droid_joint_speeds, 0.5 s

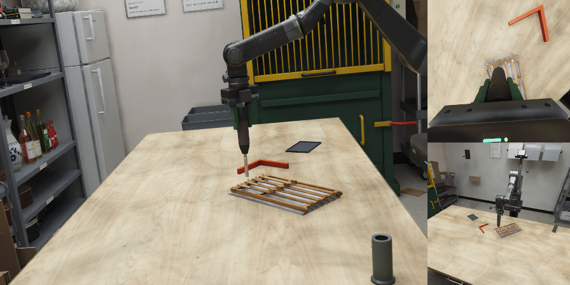R joints -2 53 56 0 71 58, 703 -43 972, 0 1 -100, -83 -55 0, 36. Torso joints 479. Base. Camera 612 1558 1312, 11 -97 -24, -99 -9 -11

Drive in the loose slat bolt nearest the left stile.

[-0.01, 0.00, 0.03, 0.00, -0.03, 0.01, 0.76, 0.000, 0.000, 0.000, 0.000]
